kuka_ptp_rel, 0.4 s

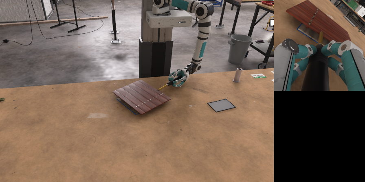R joints -36 87 98 -86 79 -67, 477 2 57, 51 -84 -18, -84 -45 -30, 27, tips 0 -22 145, 19 -6 145, 12 17 144, -13 18 144, -22 -7 145. Torso joints 822. Base. Camera 1742 -427 864, -82 11 -56, 14 99 0

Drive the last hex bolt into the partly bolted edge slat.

PTP_REL {A1 -4.02, A2 -0.64, A3 0.15, A4 4.12, A5 -0.24, A6 -0.53}
GRIP(12.1)
SET_base({forward 0.1, left -0.2, turn_left -0.05})
